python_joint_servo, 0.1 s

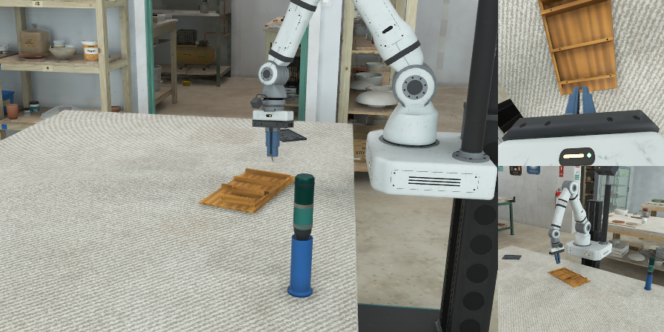R joints 5 27 131 23 26 -94, 441 5 838, -3 17 -98, 92 -38 -9, 6. Torso joints 480. Base. Camera 301 1738 1335, 11 -95 -30, -99 -12 1
arm.servo_j([0.089, 0.478, 2.288, 0.403, 0.451, -1.632])
arm.gripper.move(0.006)
torso.move(0.480)
base.move(0.000, 0.000, 0.000)

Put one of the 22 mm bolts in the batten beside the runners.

arm.servo_j([0.010, 0.485, 2.318, 0.791, 0.420, -1.985])
arm.gripper.move(0.000)
